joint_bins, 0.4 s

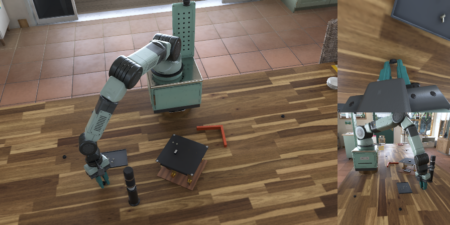R joints 33 68 -19 81 53 40 66, 442 -396 24, 21 11 -97, -50 87 -1, 18. Camera 1272 -223 1213, -71 11 -70, 18 98 -3

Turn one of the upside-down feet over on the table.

95 142 94 111 102 140 178 46
